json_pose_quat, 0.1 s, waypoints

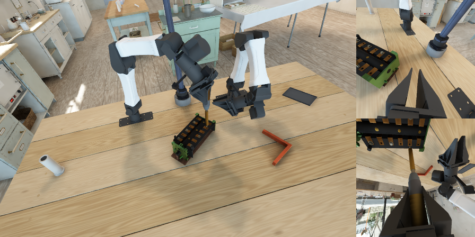R 315 36 240, 38 52 -76, -81 59 0, 29. L 197 126 114, -42 -78 -47, -86 51 -7, 16. Camera 820 -148 682, -70 9 -70, 23 97 -11
{"right": {"position": [0.315, 0.036, 0.240], "rotation": [0.306, -0.425, 0.838, 0.155], "gripper": 0.029}, "left": {"position": [0.197, 0.126, 0.114], "rotation": [0.434, 0.409, -0.752, 0.281], "gripper": 0.016}}

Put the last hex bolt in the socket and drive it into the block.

{"right": {"position": [0.315, 0.037, 0.235], "rotation": [0.307, -0.426, 0.837, 0.156], "gripper": 0.025}, "left": {"rotation": [0.438, 0.409, -0.750, 0.278]}}
